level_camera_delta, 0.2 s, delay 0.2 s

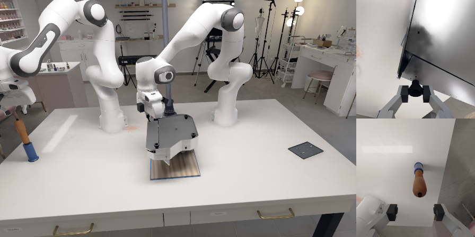R -743 422 884, 3 100 0, -100 3 -7, 59. L -149 494 949, 0 100 0, 56 0 -83, 22. Camera 695, -1 47 88, 100 2 0

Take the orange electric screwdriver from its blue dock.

R489501501500500504504 L500500500500500500478
